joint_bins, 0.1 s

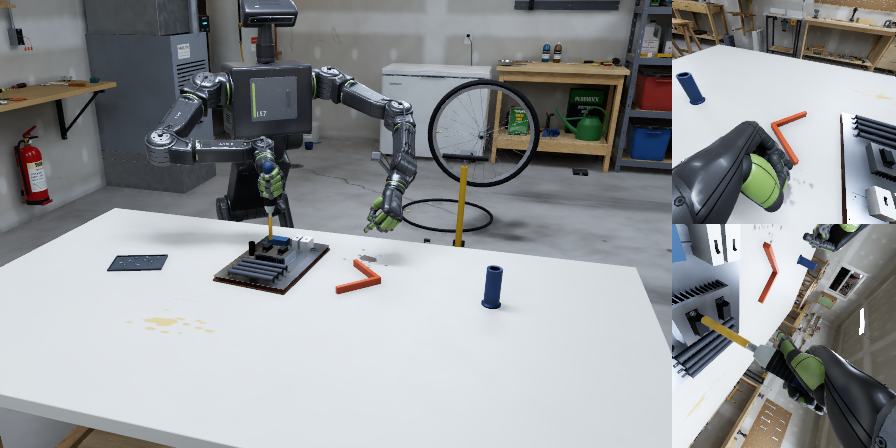R joints 61 39 -83 115 -9 -87 6, 558 -199 965, 60 -75 -28, 76 65 -10, 0, tips 64 97 77, 21 32 76, 5 28 64, -11 29 65, -27 38 70. L joints 74 30 -95 58 119 -31 13, 638 96 857, -17 -61 -77, -98 15 10, 0, tips 21 -44 80, 17 -47 124, 6 -44 74, -10 -40 66, -22 -38 60. Torso joints 425. Base. Camera 2035 -610 1476, -86 37 -36, 40 92 0

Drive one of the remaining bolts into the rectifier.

128 128 128 128 128 128 128 1 128 128 128 128 128 128 128 128 128 128 128 128 128 128 128 128 128 128 128 128 128 128 0 128 128 128 128 128 128 128 128 128 128 128 128 128 128 128 128 128 128 128
